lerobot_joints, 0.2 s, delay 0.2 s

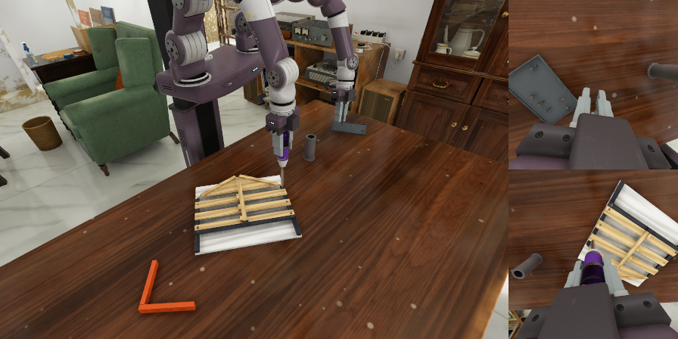R joints 9 28 27 97 1 28 -1, 446 -247 960, 2 0 -100, -15 -99 -1, 35. L joints 12 46 36 77 45 27 -85, 486 205 850, 11 -30 -95, -52 -83 21, 14. Torso joints 776. Base. Camera 753 -846 1423, -44 64 -63, 84 53 -5
{"right_j1.pos": 8.8, "right_j2.pos": 27.5, "right_j3.pos": 26.6, "right_j4.pos": 97.1, "right_j5.pos": 0.7, "right_j6.pos": 27.6, "right_j7.pos": -0.9, "right_grip.pos": 37, "left_j1.pos": 11.7, "left_j2.pos": 45.6, "left_j3.pos": 35.6, "left_j4.pos": 76.8, "left_j5.pos": 45.3, "left_j6.pos": 27.1, "left_j7.pos": -84.8, "left_grip.pos": 15, "t1.pos": 776.0, "forward.pos": 0.0, "left.pos": 0.0, "turn_left.pos": 0.0}

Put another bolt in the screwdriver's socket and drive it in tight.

{"right_j1.pos": 8.8, "right_j2.pos": 27.4, "right_j3.pos": 26.5, "right_j4.pos": 97.2, "right_j5.pos": 0.7, "right_j6.pos": 27.6, "right_j7.pos": -0.9, "right_grip.pos": 0, "left_j1.pos": 13.5, "left_j2.pos": 47.1, "left_j3.pos": 36.3, "left_j4.pos": 73.0, "left_j5.pos": 31.2, "left_j6.pos": 26.5, "left_j7.pos": -102.8, "left_grip.pos": 15, "t1.pos": 776.1, "forward.pos": 0.0, "left.pos": 0.0, "turn_left.pos": 0.0}
